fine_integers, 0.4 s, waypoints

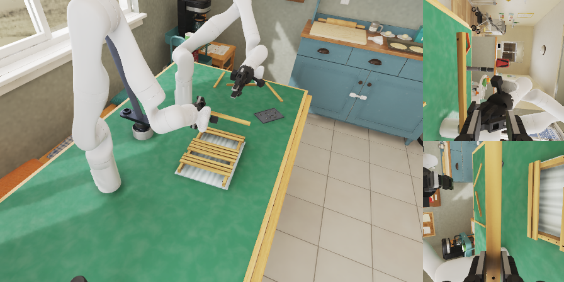R 331 -14 262, -3 88 -48, 1 -48 -88, 15. L 422 106 321, 0 -99 -11, 4 -11 99, 29. Camera 678 -801 889, -26 69 -67, 92 40 5
33135,-1447,26244,-20695,-297,208,1527,42198,10590,32136,16768,369,-257,2928

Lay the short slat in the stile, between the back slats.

32081,998,21608,-24711,-515,199,1306,39933,24544,29319,20135,1511,-923,2927
